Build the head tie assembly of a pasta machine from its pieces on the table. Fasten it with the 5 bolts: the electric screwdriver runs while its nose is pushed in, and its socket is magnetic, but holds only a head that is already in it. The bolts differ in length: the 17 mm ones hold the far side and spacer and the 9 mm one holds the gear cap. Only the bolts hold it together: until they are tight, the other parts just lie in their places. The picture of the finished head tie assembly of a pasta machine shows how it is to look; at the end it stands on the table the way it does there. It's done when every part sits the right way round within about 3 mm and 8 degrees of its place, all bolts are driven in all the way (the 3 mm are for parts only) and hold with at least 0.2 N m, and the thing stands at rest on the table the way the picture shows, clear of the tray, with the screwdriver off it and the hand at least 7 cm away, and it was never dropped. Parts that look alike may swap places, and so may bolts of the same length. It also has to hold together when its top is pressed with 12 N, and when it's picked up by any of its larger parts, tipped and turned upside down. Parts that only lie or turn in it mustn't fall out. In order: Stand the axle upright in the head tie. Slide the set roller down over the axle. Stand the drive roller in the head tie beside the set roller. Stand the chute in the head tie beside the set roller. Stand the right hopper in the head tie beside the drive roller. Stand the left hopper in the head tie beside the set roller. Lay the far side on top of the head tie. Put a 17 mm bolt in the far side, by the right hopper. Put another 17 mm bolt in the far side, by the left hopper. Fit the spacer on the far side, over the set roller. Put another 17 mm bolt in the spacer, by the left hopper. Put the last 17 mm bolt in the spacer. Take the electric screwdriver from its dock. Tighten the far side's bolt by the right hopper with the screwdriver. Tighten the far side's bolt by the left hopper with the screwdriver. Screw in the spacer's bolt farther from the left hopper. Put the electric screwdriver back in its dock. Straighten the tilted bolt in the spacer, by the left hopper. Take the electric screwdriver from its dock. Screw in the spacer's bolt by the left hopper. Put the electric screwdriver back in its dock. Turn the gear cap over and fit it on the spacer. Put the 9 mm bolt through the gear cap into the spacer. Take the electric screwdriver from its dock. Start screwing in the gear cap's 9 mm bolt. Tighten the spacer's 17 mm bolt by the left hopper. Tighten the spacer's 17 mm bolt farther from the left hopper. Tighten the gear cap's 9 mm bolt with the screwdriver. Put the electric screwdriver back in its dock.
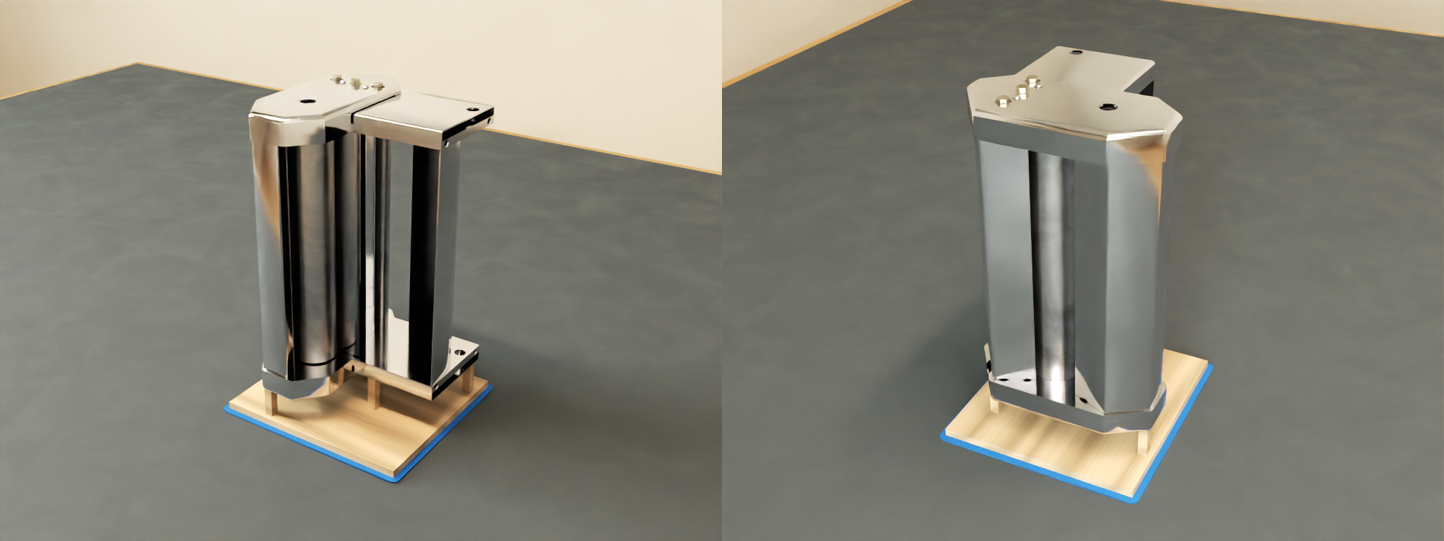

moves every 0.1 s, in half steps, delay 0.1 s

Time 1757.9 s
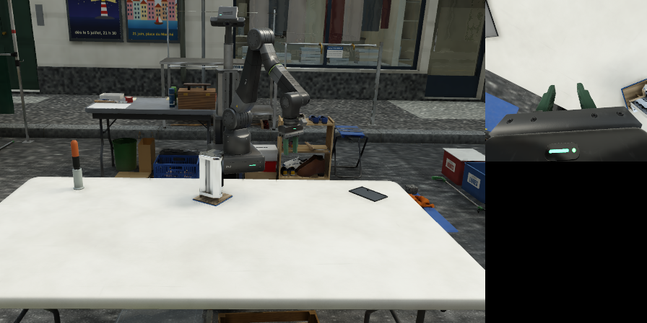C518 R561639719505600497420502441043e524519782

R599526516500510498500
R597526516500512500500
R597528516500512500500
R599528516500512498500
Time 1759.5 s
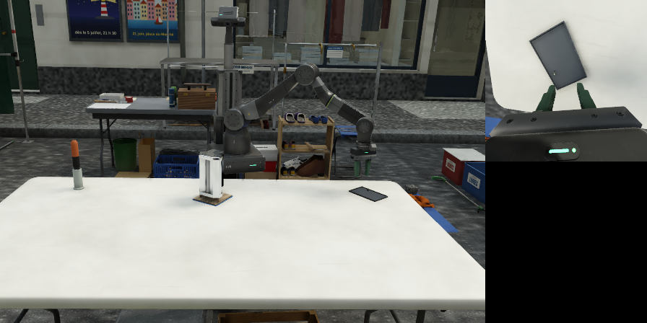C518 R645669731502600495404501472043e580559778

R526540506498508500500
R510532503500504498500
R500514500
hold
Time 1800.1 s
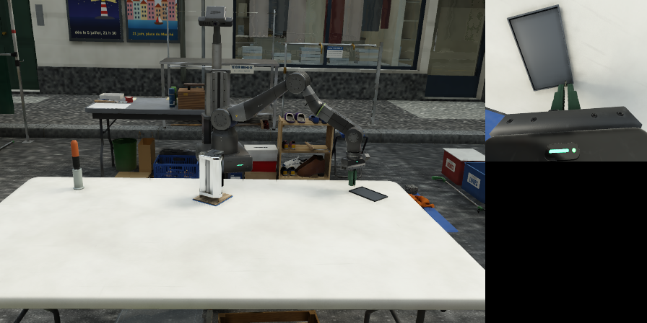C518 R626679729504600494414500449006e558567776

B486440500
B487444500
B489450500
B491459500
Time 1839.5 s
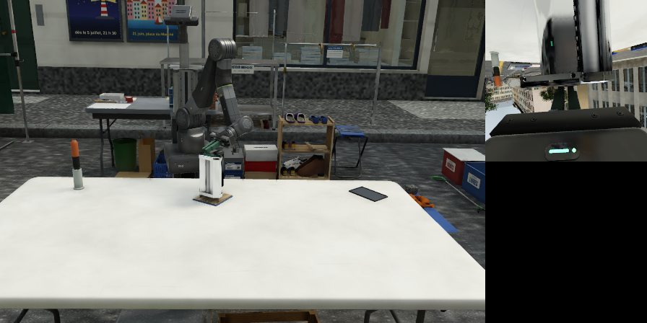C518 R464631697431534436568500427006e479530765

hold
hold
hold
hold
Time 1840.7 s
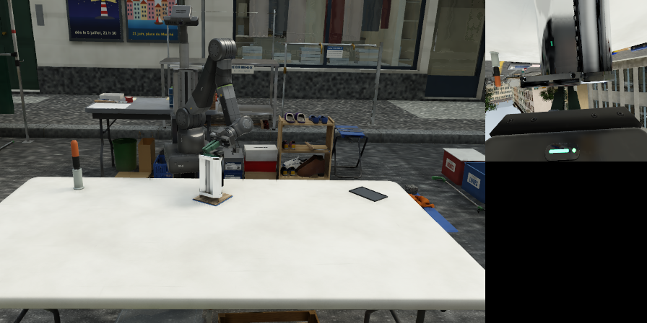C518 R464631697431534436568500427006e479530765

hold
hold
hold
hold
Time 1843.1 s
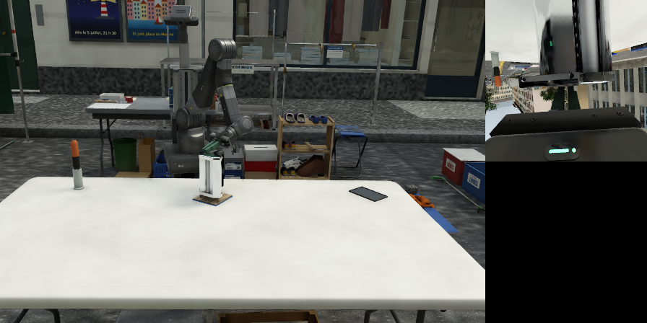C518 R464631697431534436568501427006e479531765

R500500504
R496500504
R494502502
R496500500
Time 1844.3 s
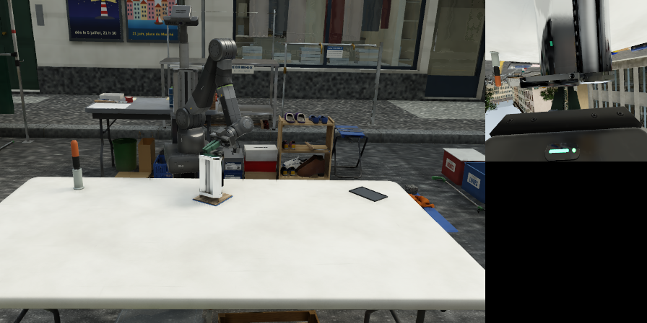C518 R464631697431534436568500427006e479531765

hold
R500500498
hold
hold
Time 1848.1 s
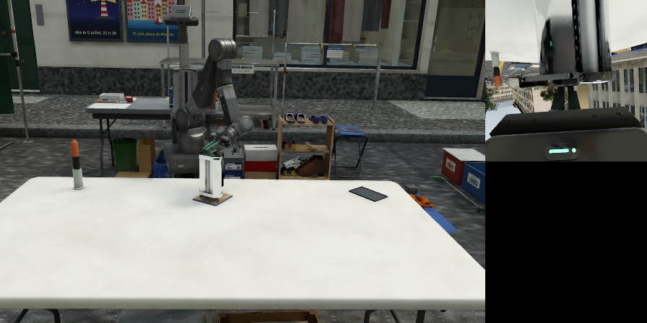C518 R464631697431534436568501427006e479531765

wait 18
R498502500500500500514
R498502500500500500503
hold
hold
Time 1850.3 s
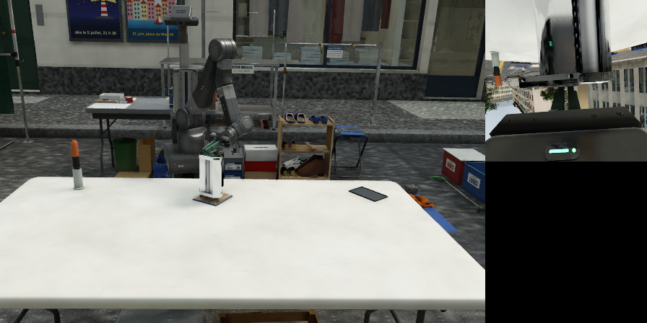C518 R464632697431534436568501427019e479531765

hold
hold
hold
hold
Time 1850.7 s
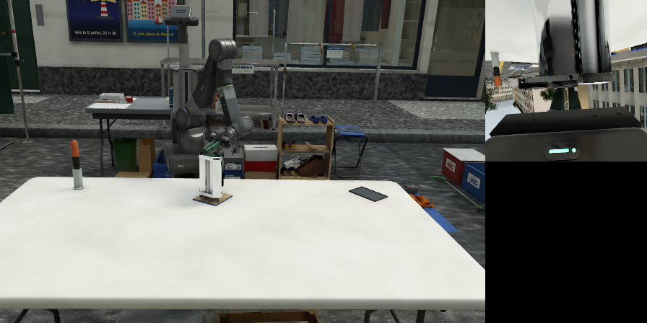C518 R464632697431534436568501427008e479531765

R498500502500500498503
hold
R498498502500500500500
R500492502
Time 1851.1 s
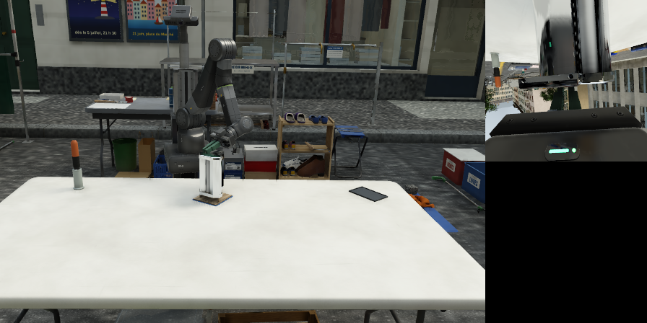C518 R464632697431534436568500427008e479531765

R502484504500500500537
R509478511502500496500
R517480521506500494500
R528486530509500489500
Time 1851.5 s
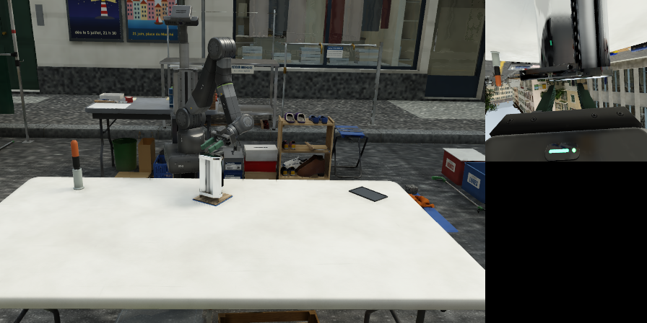C518 R466629699432536436568500427045e477528770

R534494536511500489500
R532498534509500491500
R528500528
R517500517502500498500
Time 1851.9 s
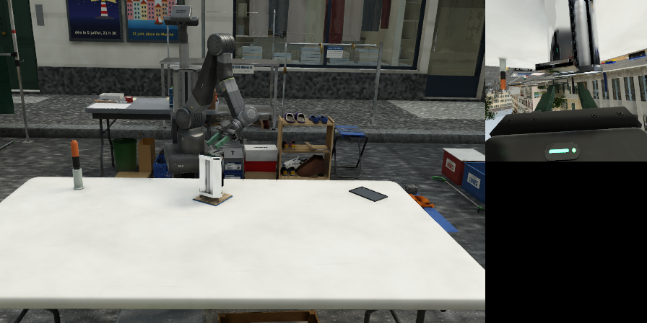C518 R472627705434544439568501427045e477525776

R506500508
hold
hold
hold
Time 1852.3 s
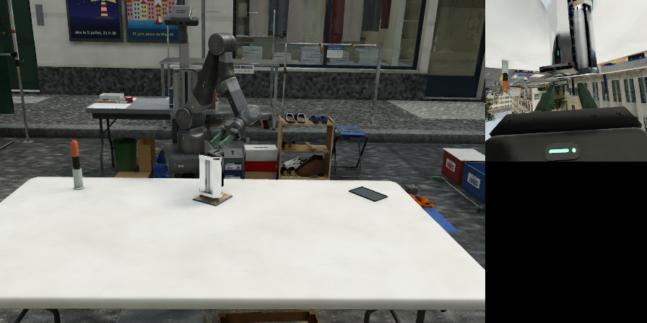C518 R475628707435545439568501427045e478525778

hold
hold
hold
hold
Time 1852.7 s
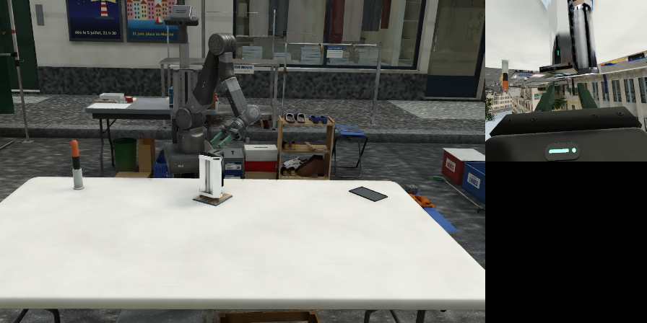C518 R475628707435545439568501427045e478525778

hold
hold
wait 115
R496496500500502498505
R490492503498506496500
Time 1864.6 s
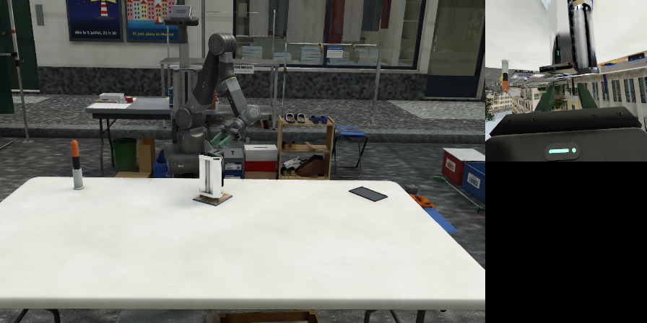C518 R475628707435545439568501427045e478525778

R482486503495512492500
R472480504493518490500
R460476505493522488500
R446474507491526487500
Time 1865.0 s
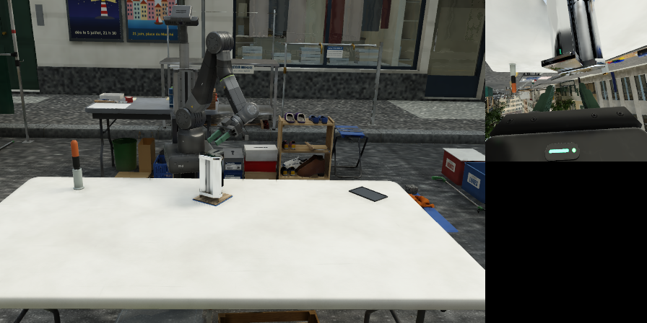C518 R470624708431547445560494420050e475523779

R434474508491528485500
R424476509491530483500
R418478509489532483500
R414482509489532483500
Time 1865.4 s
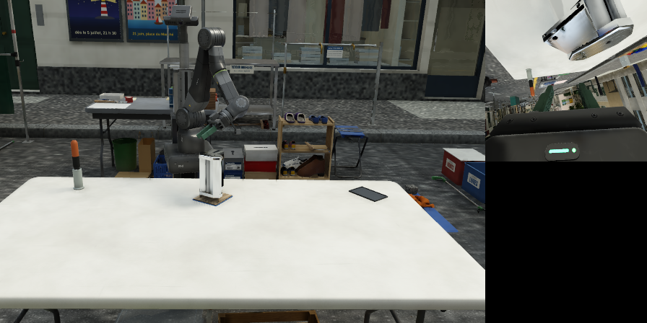C518 R456619709427553457540482410050e465519781

R413486512491532483500
R413486512491532485500
R415488511489532485500
R412490510489532485500
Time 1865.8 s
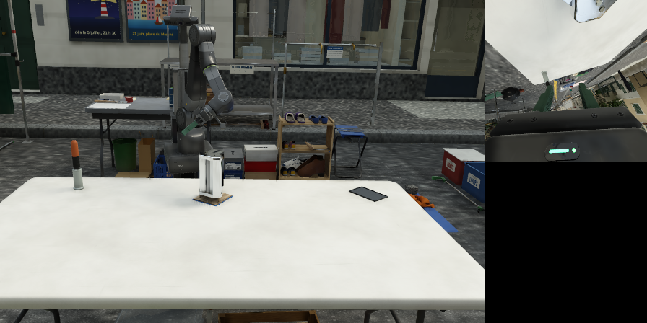C518 R437616711425560470515471405050e454516785

R411492512489532483500
R411494512489532483500
R411494512489530485500
R410494510491530485500
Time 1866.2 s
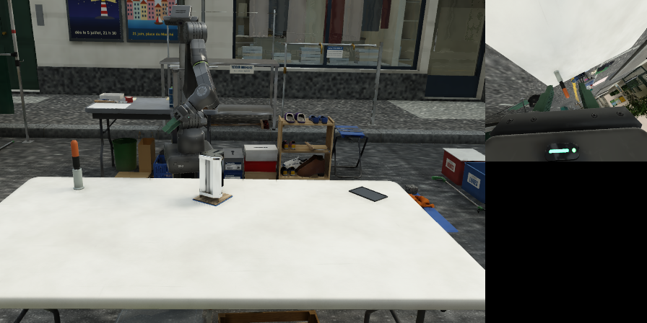C518 R417615714428567483487464408050e446514788

R409496512491532483500
R408498510489532483500
R410500508489530485500
R412500508489530485500
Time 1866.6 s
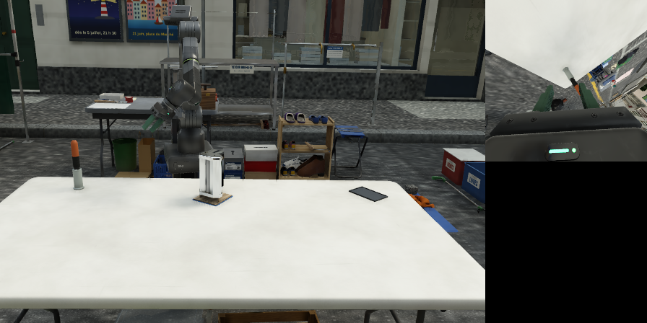C518 R398614716435576494461460417050e439513790

R412500508489532485500
R410498508491532485500
R412500506491530485500
R412500508489530485500
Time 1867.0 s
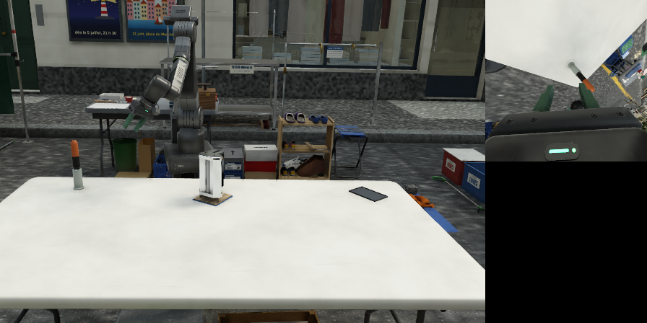C518 R376615717446584503436461434050e433514787

R412502508489532483500
R414502508491532483500
R416504505491530485500
R418504505491530485500
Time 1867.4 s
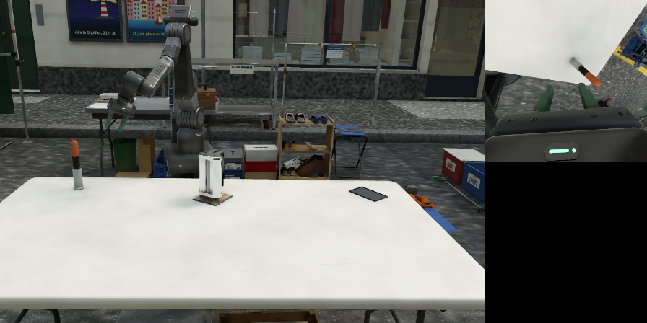C518 R359615719458590508419466452050e427515783

R418504507489532485500
R420504507489532485500
R424506507489532485500
R426506505491530483500
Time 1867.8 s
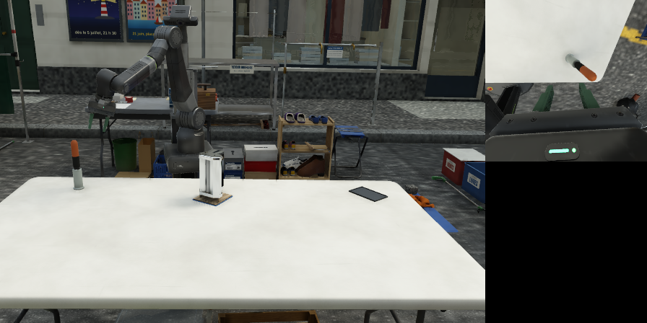C518 R341616720471595509407474475050e416519776

R428508505491530483500
R432510506491532485500
R438510506489532485500
R446512503489530485500
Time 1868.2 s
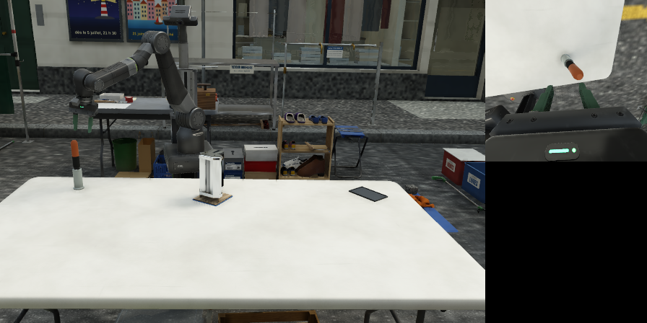C518 R324619721488599506401488503050e400526769

R454516503491528485500
R468518502493524486500
R480518501493520490500
R490522503494516494500
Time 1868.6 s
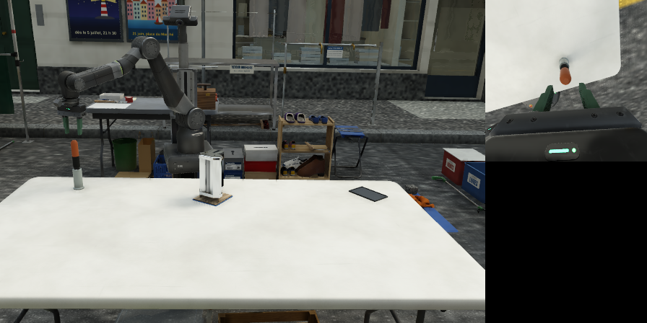C518 R317623721498600502402498520050e392531767

R498522502496510496500
R502514502
hold
hold
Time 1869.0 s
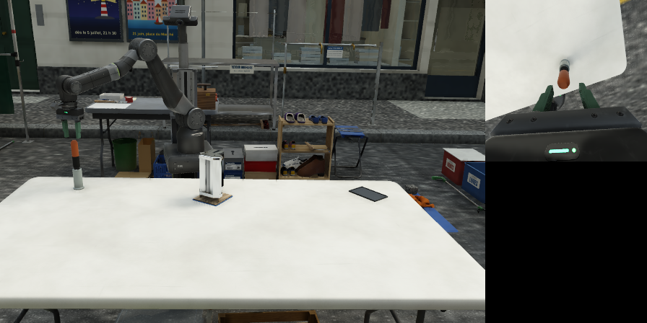C518 R316626721501600500403501526050e389533766

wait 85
R502502500
R502512500
R504524498
R506536498
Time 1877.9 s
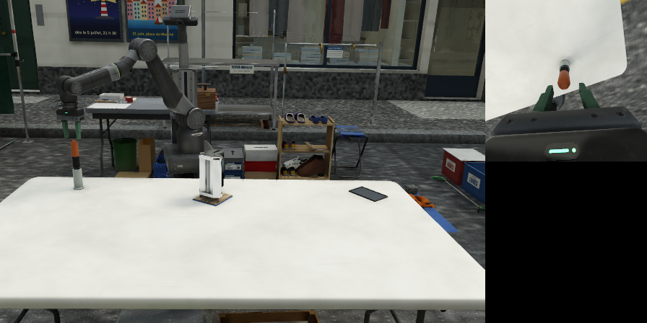C518 R316628721501600500403501526050e389533765

R506544498500500498500
R506550500
R504552500500498500500
R502548500
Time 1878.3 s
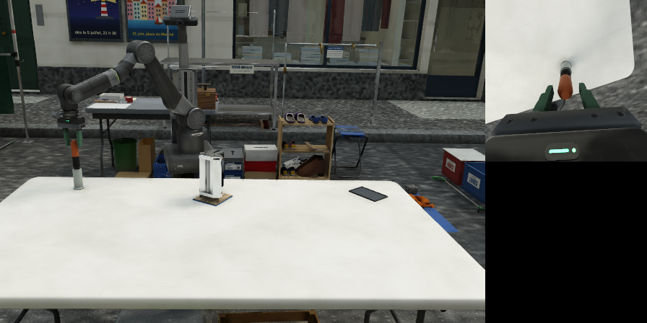C518 R317637720502600500403502526050e387536763

R502542502
R502530502
R502520502
R502510502
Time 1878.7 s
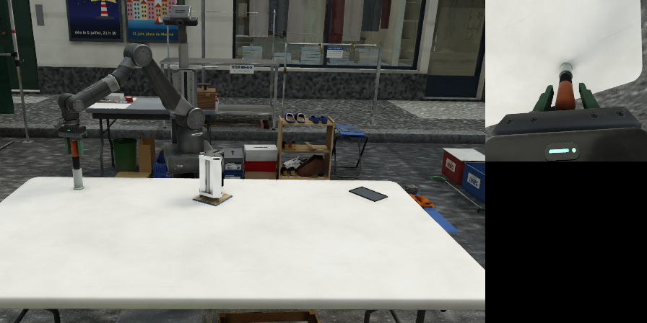C518 R317646720501600500403501525050e384538761

hold
hold
R500498500500500500460
R500498500500500500460
R502498502500500500460
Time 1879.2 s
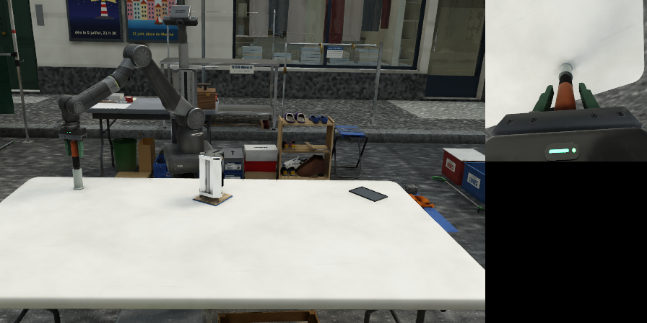C518 R317648720501600500403501525050e384539760

R502498502
hold
R502500502500500500469
hold
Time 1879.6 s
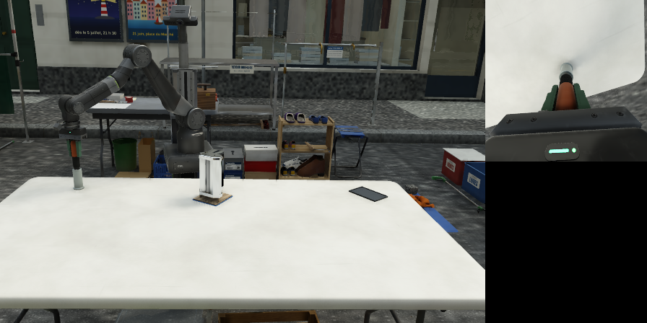C518 R317648720502600500403502525030e384539760

hold
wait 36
R500488500
R500470500
R502446500
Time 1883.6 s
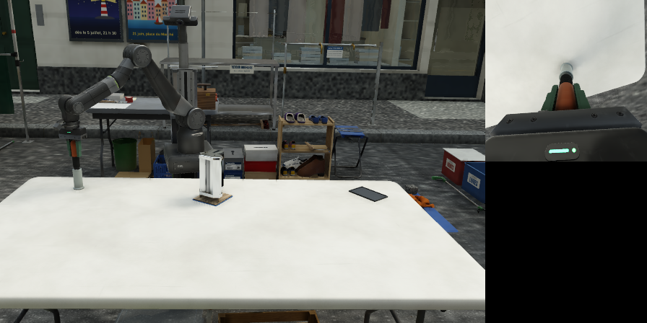C518 R317647720502600500403502525030e384539760

R502430502
R502418502
R502410502
R512406499
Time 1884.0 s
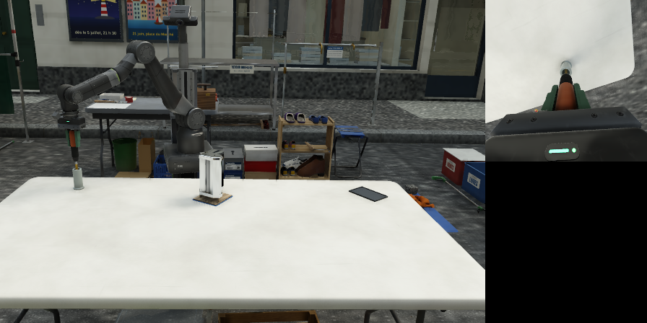C518 R317634720501600500403501525030e388535764

R530408496500498500500
R554420493500496500500
R575434489500496500500
R587448488500496500500
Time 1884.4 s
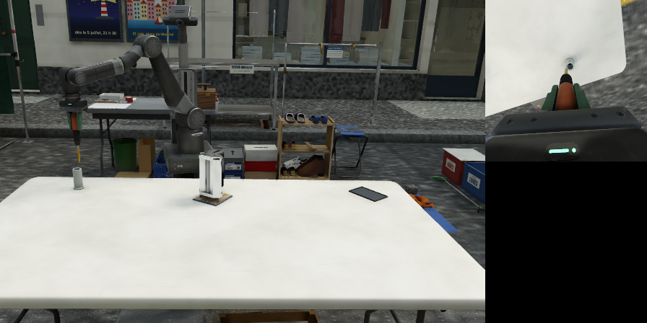C518 R323615719501600500403501524030e396528769

R593452488500496500500
R593456488500496500500
R595460486500496500500
R597462488500496500500
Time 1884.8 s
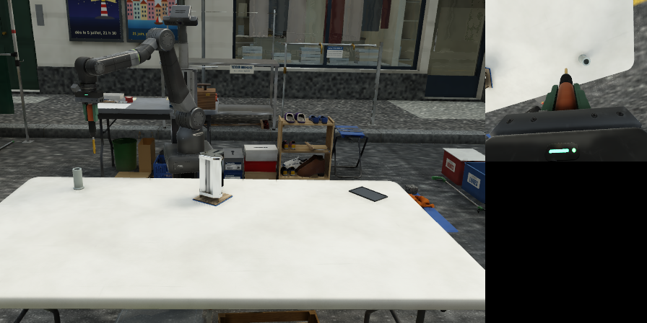C518 R342605716501600500402501521030e410521775

R599464488500496500500
R597466488500496500500
R597466486500496498500
R597468486500496498500
